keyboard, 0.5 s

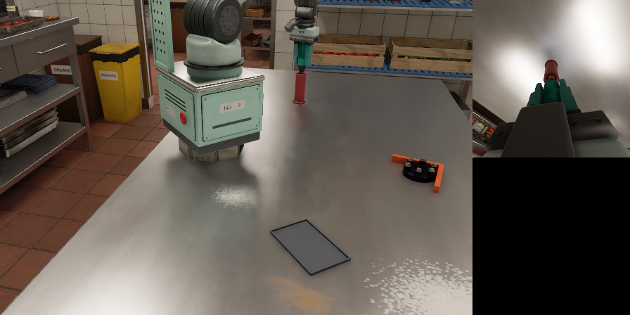R 245 397 1544, 1 100 1, 81 0 -58, 33. Camera 1318, 0 46 89, 100 0 0

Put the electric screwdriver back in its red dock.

> f15 w1 x33
